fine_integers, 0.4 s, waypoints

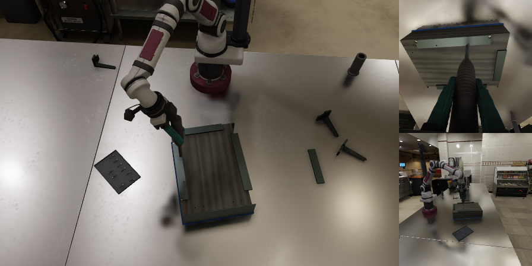R 424 -69 221, -1 41 -91, -100 -7 -2, 32. Camera 981 36 1108, -54 -5 -84, -8 100 0
42427,-6895,22131,-20519,19130,4269,3228

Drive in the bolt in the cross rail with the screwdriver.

42259,-6805,21763,-20517,19203,4490,48
